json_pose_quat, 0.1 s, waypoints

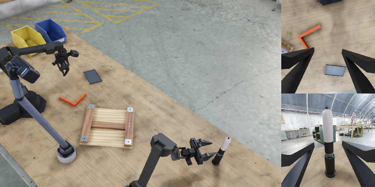R 527 -598 153, 79 -61 5, -61 -79 0, 60. L 309 419 185, 0 0 -100, 26 97 0, 60. Camera -453 -778 1339, 59 43 -69, 66 -74 10
{"right": {"position": [0.527, -0.598, 0.153], "rotation": [0.236, 0.651, -0.222, 0.686], "gripper": 0.060}, "left": {"position": [0.309, 0.419, 0.185], "rotation": [0.001, 0.130, 0.992, 0.001], "gripper": 0.060}}

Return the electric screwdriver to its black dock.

{"done": true}
